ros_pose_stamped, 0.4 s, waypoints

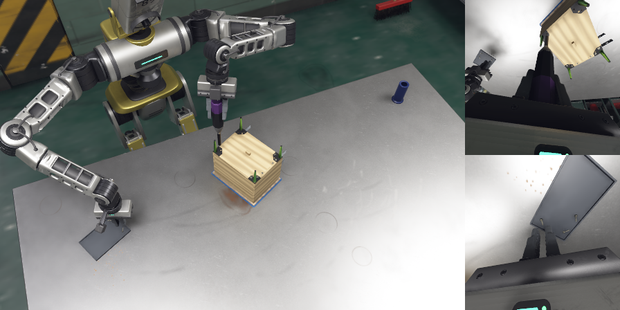R 417 -317 810, -1 0 -100, -52 -86 0, 12. L 393 83 1094, 24 -18 -95, 62 78 1, 34. Base. Camera 1176 -326 2148, -49 29 -82, 52 85 -1
right_pose: {position: {x: 0.4168, y: -0.3169, z: 0.8100}, orientation: {x: 0.964, y: -0.267, z: -0.003, w: 0.000}}
right_gripper: {position: 0.0119}
left_pose: {position: {x: 0.3931, y: 0.0827, z: 1.0940}, orientation: {x: 0.325, y: 0.933, z: -0.048, w: 0.148}}
left_gripper: {position: 0.0336}
base: {forward: 0.0000, left: 0.0000, turn_left: 0.000}

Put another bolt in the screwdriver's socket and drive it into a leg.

right_pose: {position: {x: 0.4195, y: -0.3181, z: 0.7910}, orientation: {x: 0.962, y: -0.272, z: -0.003, w: 0.000}}
left_pose: {position: {x: 0.3917, y: 0.0833, z: 1.0870}, orientation: {x: 0.325, y: 0.933, z: -0.047, w: 0.146}}
left_gripper: {position: 0.0236}
base: {forward: -0.0001, left: 0.0000, turn_left: 0.000}
